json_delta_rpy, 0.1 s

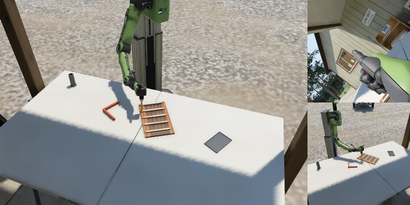R 596 -398 203, 78 62 10, 60 -78 15, 0, tips 67 95 80, 22 35 65, 5 32 60, -11 30 60. Base. Camera 1699 -1058 1197, -65 40 -65, 53 85 -1

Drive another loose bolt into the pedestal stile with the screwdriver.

{"arm": {"position": {"x": -2.5, "y": 3.3, "z": 0.1}, "rotation": {"roll": -0.9, "pitch": -0.9, "yaw": 0.4}}}
